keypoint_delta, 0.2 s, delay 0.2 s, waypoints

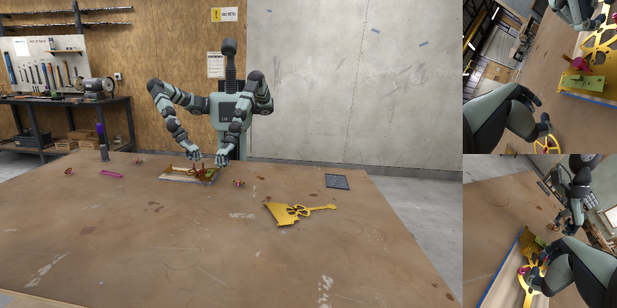R -188 461 1168, 2 100 2, 88 -1 -48, 7, tips 14 25 90, 15 54 92, 5 36 62, -8 34 55. L -41 456 1066, 6 98 -21, 62 13 77, 8, tips 15 -25 91, 15 -54 92, 5 -36 62, -8 -34 55. Base. Camera 526, 0 34 94, 100 0 0

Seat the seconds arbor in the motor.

R498514500496500502504500498t500500500i500500500m500500499r500500500 L501500500502501505496500498t500502500i501501500m500500500r500500500 B500500500
